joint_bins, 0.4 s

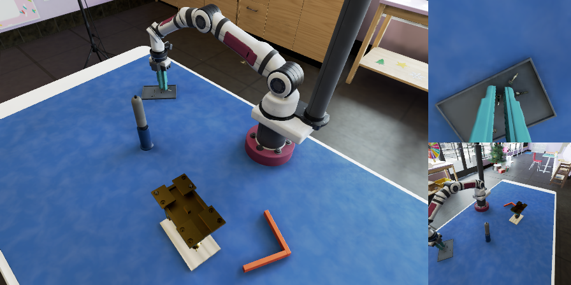R joints 86 67 54 -19 69 -120, 36 -543 16, 0 -1 -100, -27 96 -1, 11. Camera 628 296 724, -51 -46 -73, -68 73 2

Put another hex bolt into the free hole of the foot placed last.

128 130 127 128 127 128 0
